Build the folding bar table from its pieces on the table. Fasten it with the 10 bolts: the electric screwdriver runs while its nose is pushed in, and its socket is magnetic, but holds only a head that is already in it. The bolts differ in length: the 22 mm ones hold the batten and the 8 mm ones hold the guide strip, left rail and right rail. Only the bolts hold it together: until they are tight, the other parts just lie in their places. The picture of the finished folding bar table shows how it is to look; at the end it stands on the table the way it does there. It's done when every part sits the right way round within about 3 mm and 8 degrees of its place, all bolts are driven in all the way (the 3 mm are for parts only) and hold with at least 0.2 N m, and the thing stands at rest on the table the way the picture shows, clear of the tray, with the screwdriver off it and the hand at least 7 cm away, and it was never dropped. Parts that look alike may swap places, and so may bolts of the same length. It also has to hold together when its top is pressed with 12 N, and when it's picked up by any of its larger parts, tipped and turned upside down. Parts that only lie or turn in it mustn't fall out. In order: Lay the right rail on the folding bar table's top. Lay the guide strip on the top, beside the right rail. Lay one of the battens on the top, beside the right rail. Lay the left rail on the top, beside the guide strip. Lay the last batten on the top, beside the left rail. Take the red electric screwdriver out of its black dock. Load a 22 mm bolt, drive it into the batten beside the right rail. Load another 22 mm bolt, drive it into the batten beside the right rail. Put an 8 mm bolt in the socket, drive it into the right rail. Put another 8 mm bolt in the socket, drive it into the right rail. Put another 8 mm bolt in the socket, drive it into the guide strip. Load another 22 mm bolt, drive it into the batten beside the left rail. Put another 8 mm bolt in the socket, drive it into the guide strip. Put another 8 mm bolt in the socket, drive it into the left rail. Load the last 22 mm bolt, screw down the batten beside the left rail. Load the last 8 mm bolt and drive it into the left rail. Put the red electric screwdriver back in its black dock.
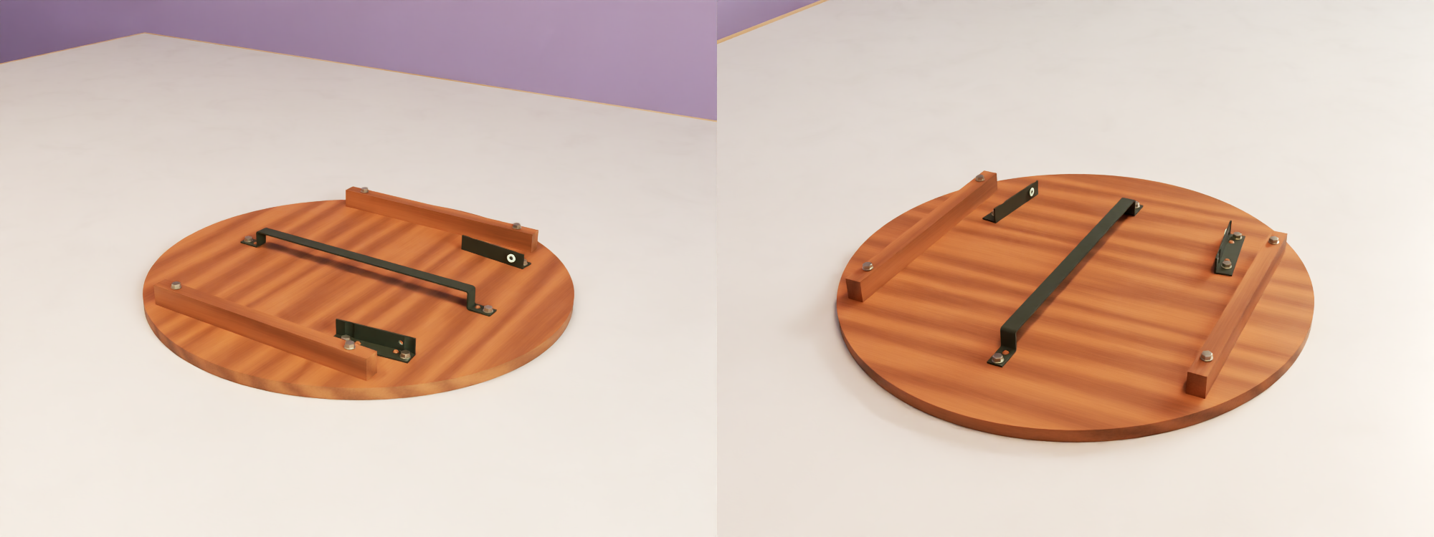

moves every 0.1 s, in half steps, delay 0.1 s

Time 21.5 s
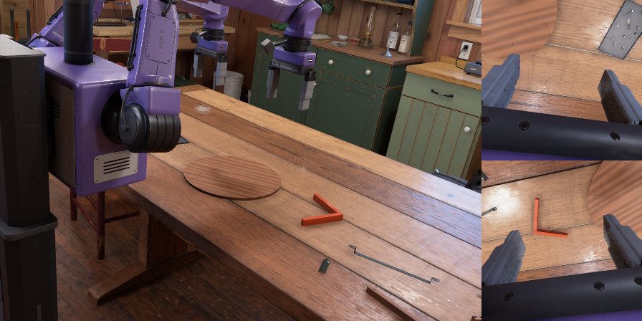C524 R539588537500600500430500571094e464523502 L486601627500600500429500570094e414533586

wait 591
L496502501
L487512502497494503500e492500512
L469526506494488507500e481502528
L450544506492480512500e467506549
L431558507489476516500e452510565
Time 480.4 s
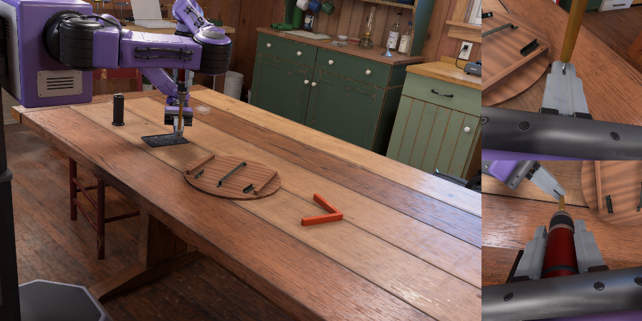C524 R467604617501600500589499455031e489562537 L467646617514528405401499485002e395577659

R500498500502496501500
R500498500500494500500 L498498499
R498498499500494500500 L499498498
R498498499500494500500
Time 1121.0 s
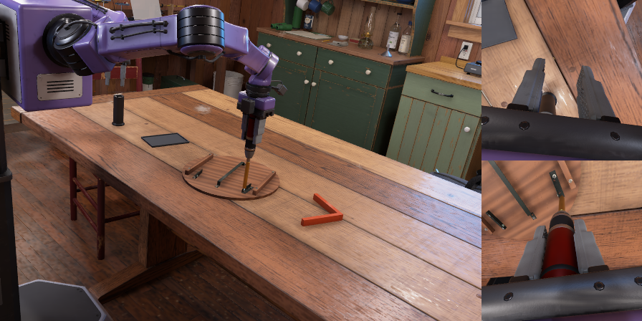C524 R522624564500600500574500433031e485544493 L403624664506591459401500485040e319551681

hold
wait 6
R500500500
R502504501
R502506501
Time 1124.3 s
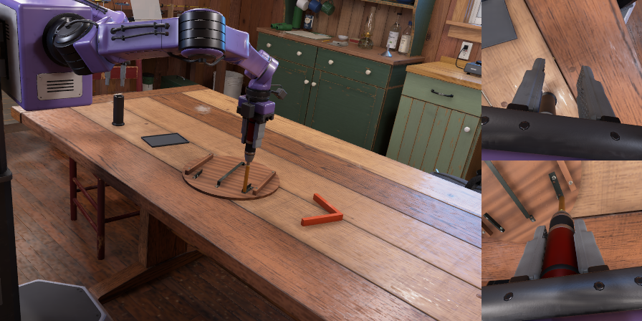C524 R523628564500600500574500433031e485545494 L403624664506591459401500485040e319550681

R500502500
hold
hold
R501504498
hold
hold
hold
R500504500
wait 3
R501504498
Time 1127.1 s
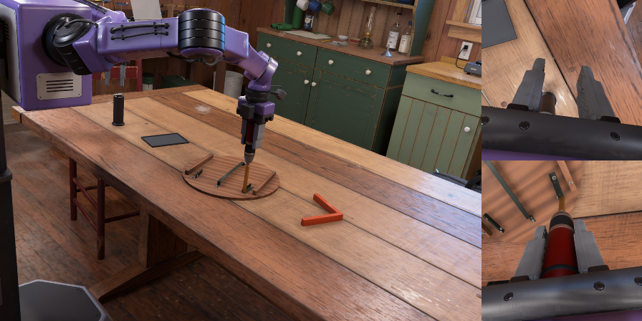C524 R523628564501600500574500433031e486545494 L403624664506591459401500485040e319550681

hold
hold
R502508499
R502508501
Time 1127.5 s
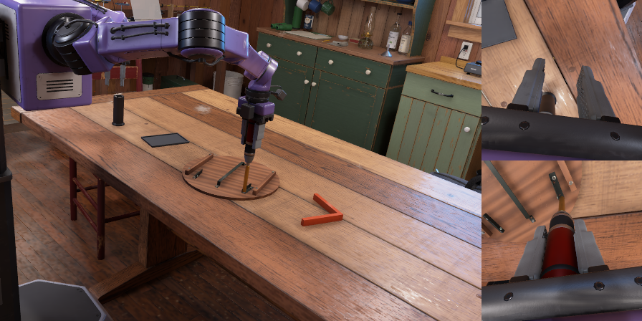C524 R523628564501600500574500433031e486545494 L403624664506591459401500485040e319550681

hold
hold
hold
R501508498
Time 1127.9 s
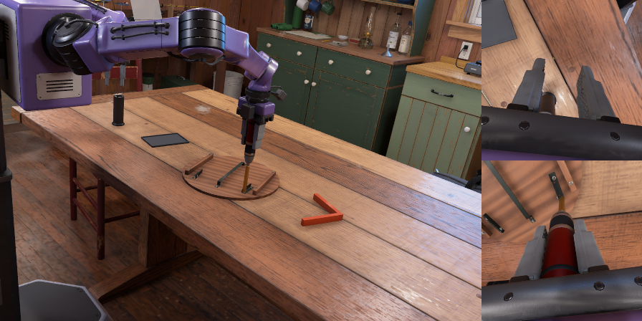C524 R523628564500600500574500433031e486545494 L403624664506591459401500485040e319550681

hold
hold
hold
R502506501
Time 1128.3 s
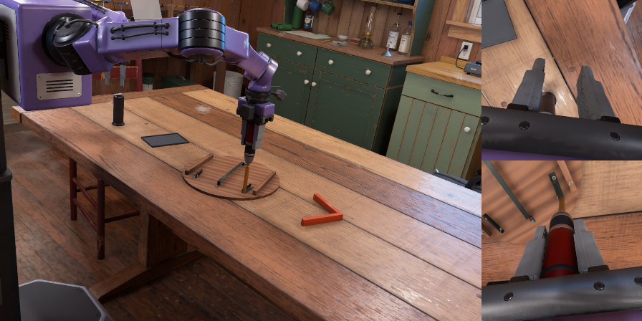C524 R523629564501600500574500433031e486546494 L403624664506591459401500485040e319550681

hold
hold
hold
R501508498
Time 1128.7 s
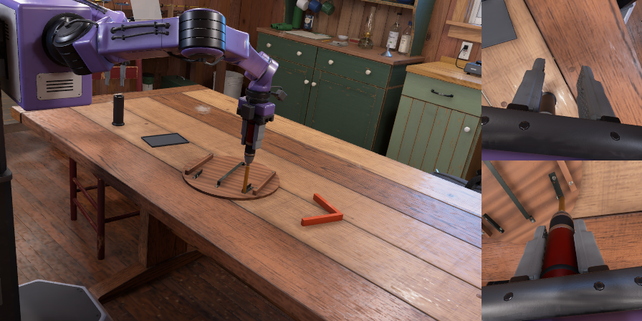C524 R523629564500600500574500433031e486545494 L403624664506591459401500485040e319550681

hold
hold
R500508500
hold
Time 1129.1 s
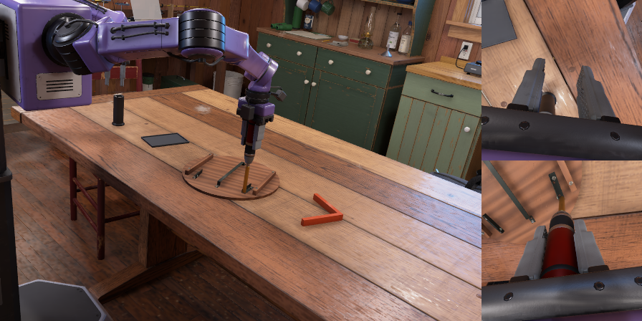C524 R523629564500600500574500433031e486546494 L403624664506591459401500485040e319550681

hold
hold
hold
hold
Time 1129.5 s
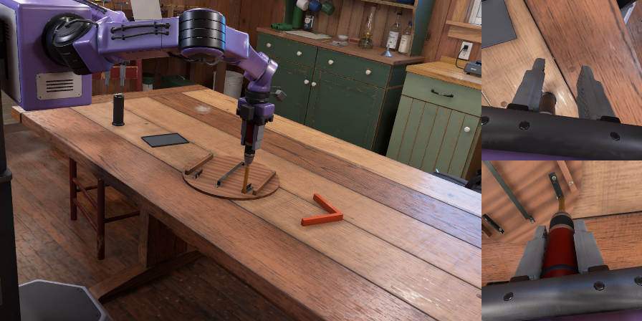C524 R523629564501600500574499433031e486546494 L403624664506591459401500485040e319550681

hold
hold
R500506500500504500500
hold
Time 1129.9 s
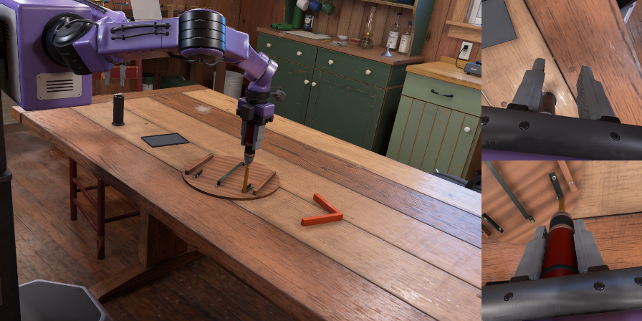C524 R523629564501600500575500433031e486546494 L403624664506591459401500485040e319550681

hold
hold
hold
hold
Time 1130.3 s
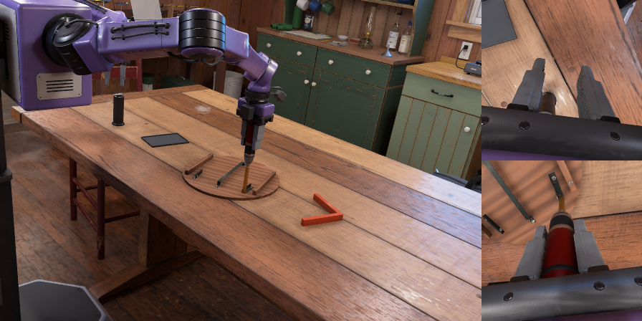C524 R523629564501600500574499433031e486545494 L403624664506591459401500485040e319550681

hold
hold
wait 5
R500502500
R501498498
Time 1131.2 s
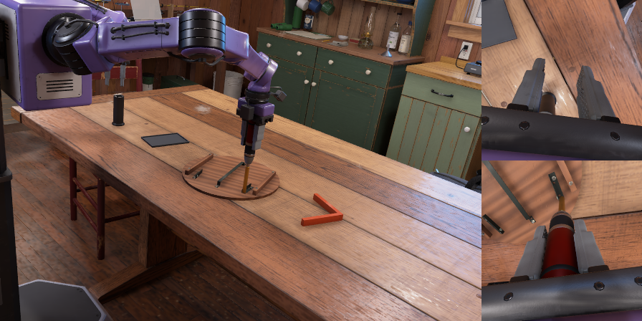C524 R523629564501600500574499433031e486545494 L403624664506591459401500485040e319550681

R499496489509500498500
R495500476520500495500
R491502460534500491500
R486504448541500489500
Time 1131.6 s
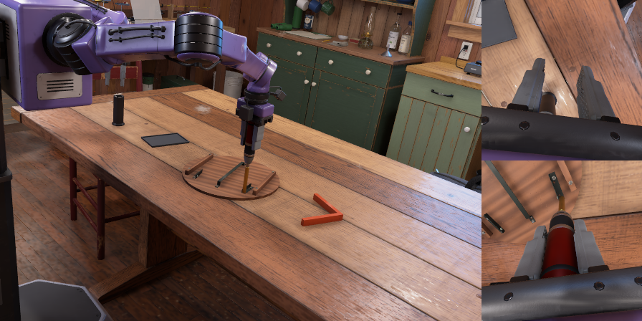C524 R522628561503600509574504433031e482549484 L403624665506591459401500485040e319550681

R485506446543500490500
R485508450540500491500
R488506461531500494500
R489502472522500496500
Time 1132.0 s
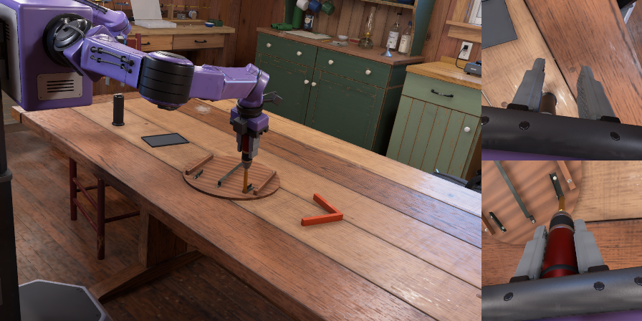C524 R520630552509594533575515435031e469567464 L403624664506591459401500485040e319550681

R493494481
R495486488
R498480493498498501500
R500474500493500502500
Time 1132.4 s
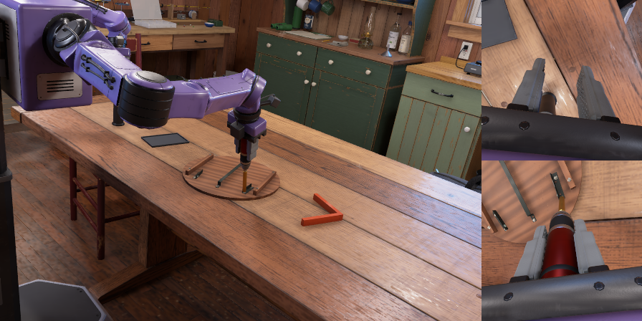C524 R519628549510592537575518436031e464572461 L403624664506591459401500485040e319550681

R503470511486500504500
R506470523480500505500
R510472536473500507500
R513470548466500509500
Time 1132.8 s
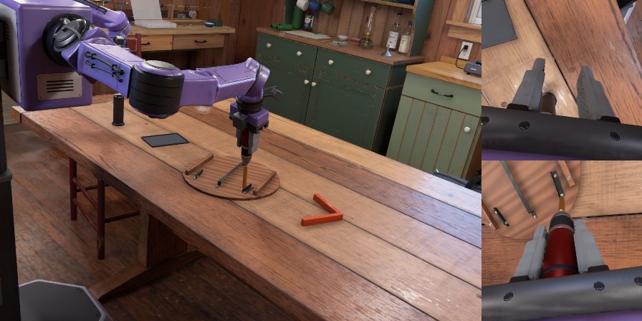C524 R520624552507596527574513435031e471564467 L403624664506591459401500485040e319550681

R514470552462500508500
R515468554464500508500
R512470545471500506500
R508474536477500506500
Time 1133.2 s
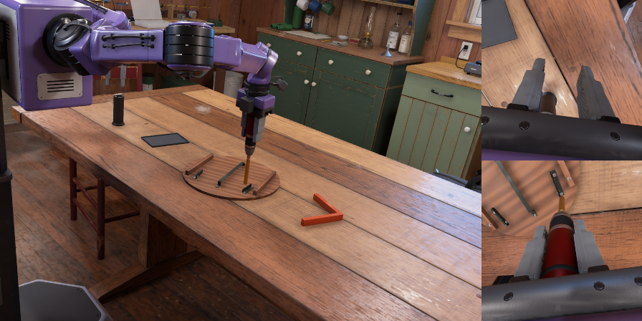C524 R523619561501600506574503433031e482546485 L403624664506591459401500485040e319550681

R504482522487500502500
hold
hold
hold
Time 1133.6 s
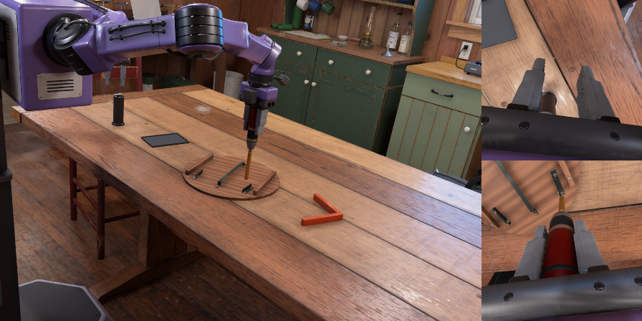C524 R523617564500600500574500433031e484543492 L403624664506591459401500485040e319550681

hold
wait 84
R498490501
R494470505
R487450517500498500500
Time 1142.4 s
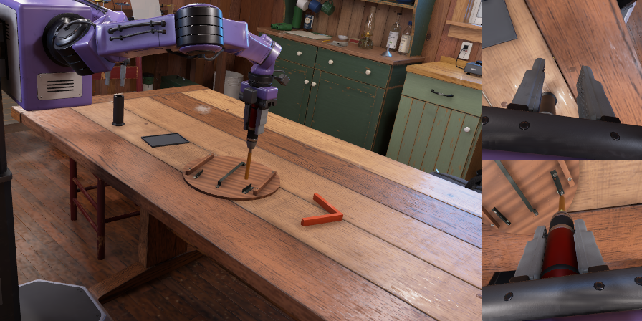C524 R523616564500600500574500433031e484542492 L403624664506591459401500485040e319550681

R467440549500494500500e500472527
R450440579498490499500
R438446599498488499500
R432450603500488500500
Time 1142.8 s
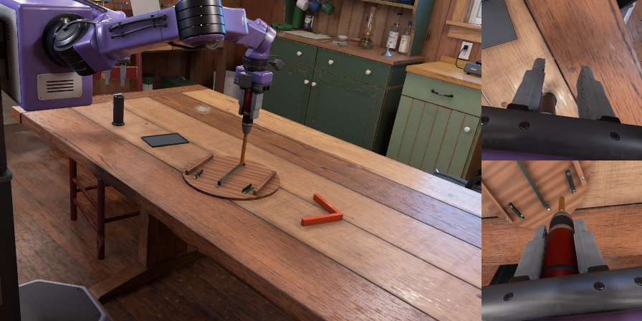C524 R516606575501600499577499436031e484536499 L403624664506591459401500485040e319550681

R432452603502488501500
R432454603502488501500e497466580
R432456603502488501500
R429462607500488500500
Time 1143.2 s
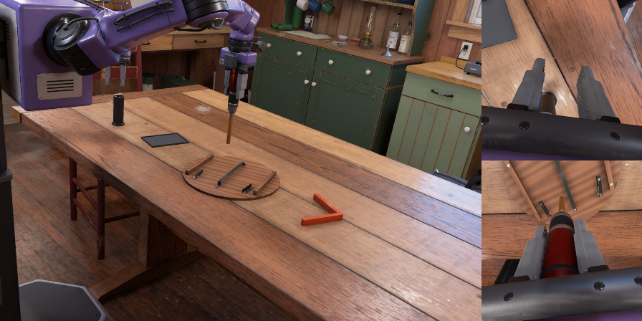C524 R505599593500600500581500442031e484530512 L403624664506591460401500485040e320550681

R427466606500488500500
R427468606500488500500
R429472607502486501500
R429476607502486501500
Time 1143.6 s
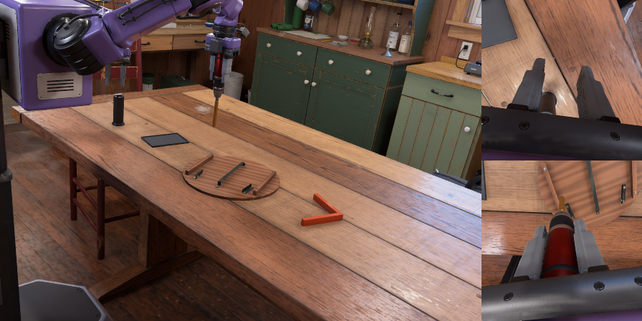C524 R492593611500600499586499448031e480525529 L403624664506591459401500485040e320550681

R430482611502486501500e471502600
R429484615502488499500
R429486617502488499500
R430486613502488499500
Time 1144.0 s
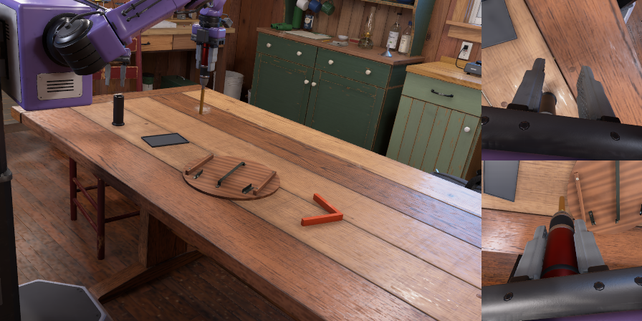C524 R480591630500600500589500455031e474525547 L403624664506591459401500485040e320550681

R434488606502488501500
R442490591502490501500
R456492573502492501500
R471494550501494498500
